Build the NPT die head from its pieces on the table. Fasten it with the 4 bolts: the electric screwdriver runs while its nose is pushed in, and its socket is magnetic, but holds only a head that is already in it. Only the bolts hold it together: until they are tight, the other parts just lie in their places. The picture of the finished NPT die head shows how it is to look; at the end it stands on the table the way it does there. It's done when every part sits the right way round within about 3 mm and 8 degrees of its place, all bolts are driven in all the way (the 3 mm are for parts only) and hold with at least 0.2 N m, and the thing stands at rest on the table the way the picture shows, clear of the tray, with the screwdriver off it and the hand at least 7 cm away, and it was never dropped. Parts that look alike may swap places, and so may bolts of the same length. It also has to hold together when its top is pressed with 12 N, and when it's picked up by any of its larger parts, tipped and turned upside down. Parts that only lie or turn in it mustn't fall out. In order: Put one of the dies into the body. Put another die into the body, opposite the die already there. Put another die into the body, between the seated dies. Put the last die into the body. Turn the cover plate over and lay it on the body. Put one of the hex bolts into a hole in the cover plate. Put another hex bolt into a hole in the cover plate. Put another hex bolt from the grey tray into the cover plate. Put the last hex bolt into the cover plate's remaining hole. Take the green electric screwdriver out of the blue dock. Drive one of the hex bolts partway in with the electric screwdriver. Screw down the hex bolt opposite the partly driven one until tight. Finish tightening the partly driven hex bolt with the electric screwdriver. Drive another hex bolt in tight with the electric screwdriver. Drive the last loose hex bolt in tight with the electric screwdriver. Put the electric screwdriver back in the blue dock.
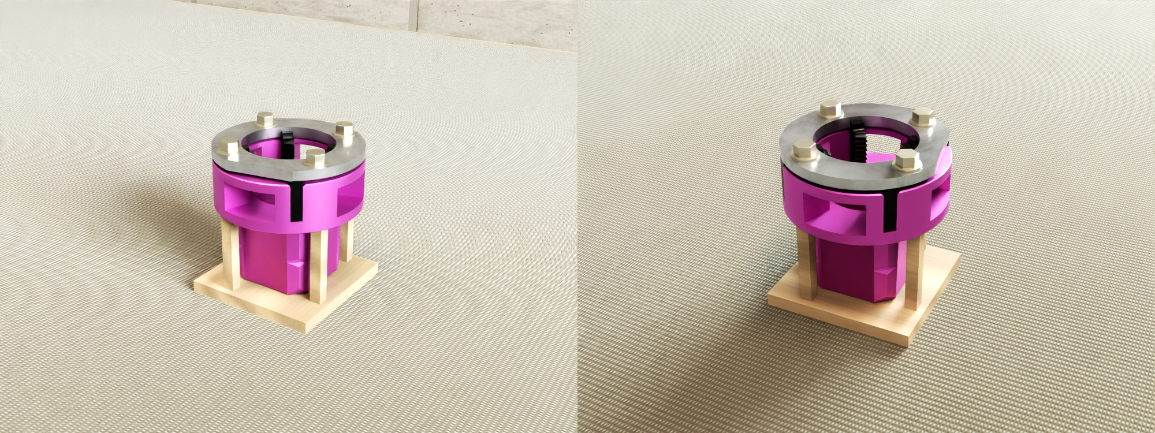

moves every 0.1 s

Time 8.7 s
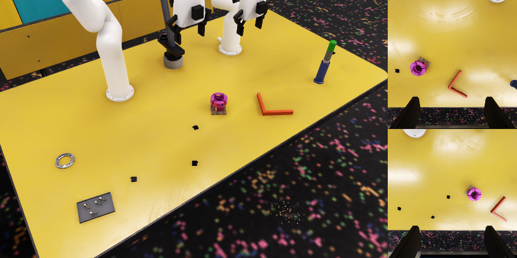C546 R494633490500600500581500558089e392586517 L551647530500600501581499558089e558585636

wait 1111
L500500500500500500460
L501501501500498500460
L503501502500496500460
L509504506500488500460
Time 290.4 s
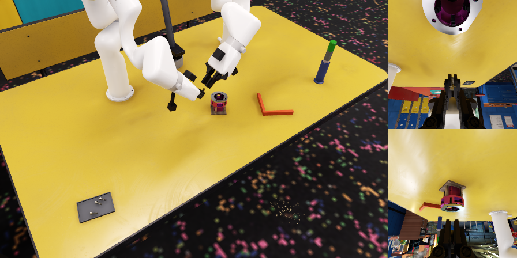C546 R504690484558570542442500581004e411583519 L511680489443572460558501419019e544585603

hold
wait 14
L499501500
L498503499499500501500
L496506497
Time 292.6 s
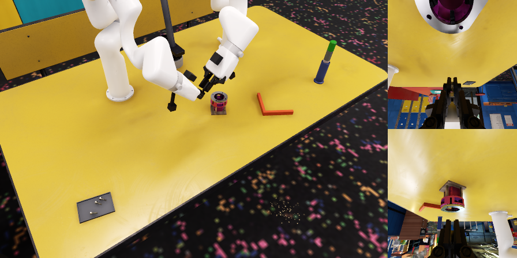C546 R504690484557571541442500581004e411583519 L508683487442571459558500419019e544586599

L498502500500500500481
hold
hold
hold
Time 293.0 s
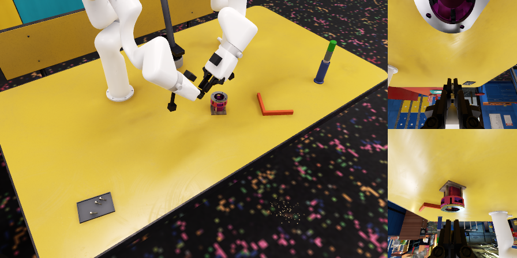C546 R504690484558571541442500581004e411583519 L508684487442571459558500419017e544586598

hold
hold
hold
hold
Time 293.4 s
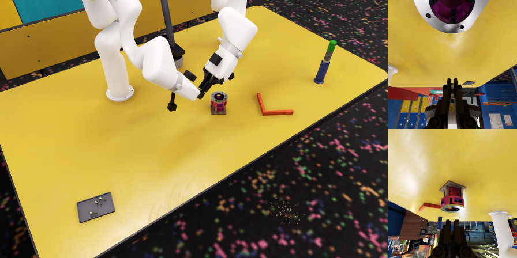C546 R504690484557571542442500581004e411583519 L508684486442571459558500419011e544586598

hold
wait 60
R500500500500500500514
R500500500500500500505
hold
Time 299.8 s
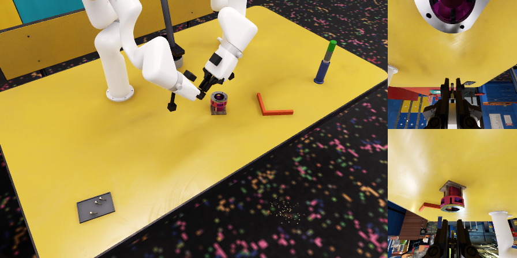C546 R504690484558570542442500581018e411583519 L508684487442571459558500419011e544586598

hold
hold
hold
R499499500
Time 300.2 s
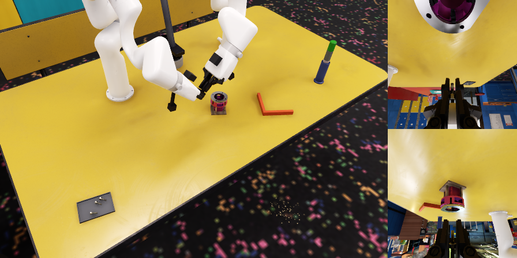C546 R504690484557571542442500581011e411583519 L508684487442571459558500419011e544586598

R497498498
R494497496
R488495491499500500503
R482493486499499499500
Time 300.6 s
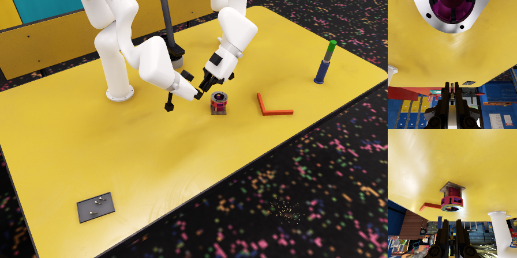C546 R500688481558571541442501581011e409583520 L508684487442571459558500419011e544586598

R479494480495496499500 L502501501
R479498478491492498500 L505503502500500499500
R477502471486486497496 L514508506501500498500
R472507465483482497500 L521514509501500497500
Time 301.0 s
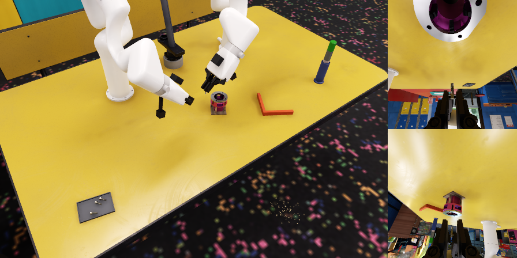C546 R491688471555575538431514571014e407583520 L511686488444572459558499419011e544586599

R470508460480479497500 L528521511501500496500
R469509458479478496506 L525525512501500496500
R468510456479477497500 L519524509501500497500
R467511456479476498500 L510518505501500498500
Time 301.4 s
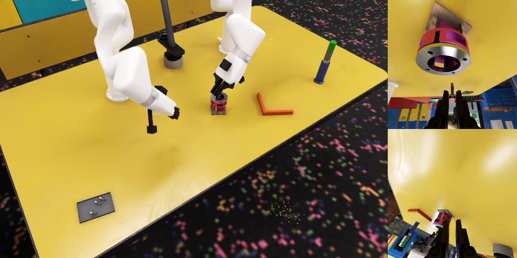C546 R478692454548582531415535539010e412583516 L520695492447575460558498419011e546586597

R468509457480475498500 L504510501
R468509458481475499500 L502505501
R468509457481475499500
R468509458481475500500 L500500500
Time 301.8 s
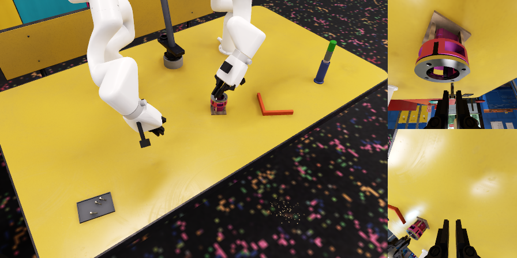C546 R465696436540589524409542497010e419585510 L521697493448575460558498419011e546587596

R467508457482474500500
R469508457483473501500
R469509457484473502500
R470509458484473502500e518511479
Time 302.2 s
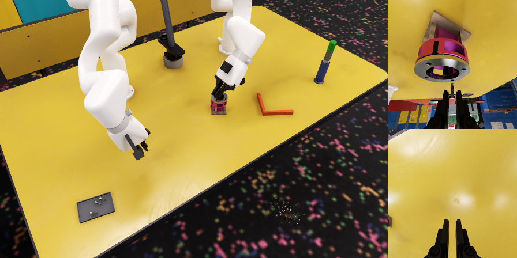C546 R452699419531594516418535454010e426588502 L521697493448575460558498419011e546587596

R469508458484473503500
R468508457485472503500
R468508458486473504500
R467509458487472505500
